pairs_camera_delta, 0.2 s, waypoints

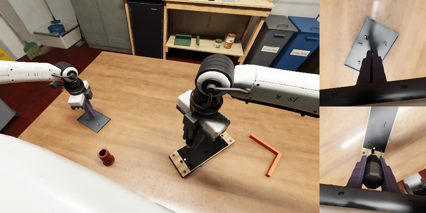R 102 109 460, 0 64 77, 59 62 -52, 30. L -342 39 715, 0 64 77, -10 -76 64, 2. Base. Head 23 50. Camera 612, 0 -64 -77

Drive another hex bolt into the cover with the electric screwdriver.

R: position x=+3 y=-39 z=+10 rotation rx=+0.0 ry=+2.2 rz=+2.6 grip=-10 | L: position x=+18 y=-14 z=-20 rotation rx=+0.1 ry=+7.0 rz=+10.4 grip=-1 | head pan=-0.1 tilt=+0.0
